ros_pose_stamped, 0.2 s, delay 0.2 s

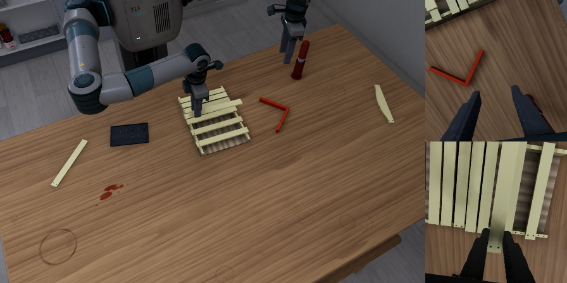R 507 9 121, 0 -2 -100, 99 -13 0, 23. L 481 402 218, 0 0 -100, -94 34 0, 52. Base. Camera 1269 -336 1133, -50 27 -82, 46 89 2
right_pose: {position: {x: 0.5072, y: 0.0088, z: 0.1207}, orientation: {x: 0.750, y: 0.661, z: -0.009, w: 0.008}}
right_gripper: {position: 0.0234}
left_pose: {position: {x: 0.4810, y: 0.4017, z: 0.2175}, orientation: {x: -0.576, y: 0.817, z: 0.001, w: 0.001}}
left_gripper: {position: 0.0521}
base: {forward: 0.0000, left: 0.0000, turn_left: 0.000}

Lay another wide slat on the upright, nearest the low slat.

right_pose: {position: {x: 0.5064, y: 0.0086, z: 0.1152}, orientation: {x: 0.746, y: 0.666, z: -0.008, w: 0.008}}
right_gripper: {position: 0.0195}
left_pose: {position: {x: 0.4811, y: 0.4017, z: 0.2174}, orientation: {x: -0.576, y: 0.817, z: 0.001, w: 0.001}}
base: {forward: 0.0000, left: -0.0001, turn_left: 0.000}
